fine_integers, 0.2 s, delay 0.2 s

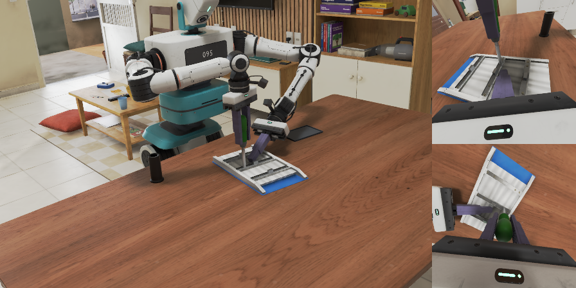R 471 -132 128, 1 0 -100, 21 -98 0, 35. L 450 -75 29, 19 -87 -46, -98 -21 -1, 0. Base. Camera 1553 -1097 722, -73 57 -39, 64 76 -7
47067,-13202,12813,31218,3326,224,3461,44962,-7490,2941,17450,-14125,10640,0,0,0,0

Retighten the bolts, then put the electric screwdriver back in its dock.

47204,-13385,12443,31218,3321,77,0,44939,-7413,2552,17526,-14155,10538,0,-10,-1,-2
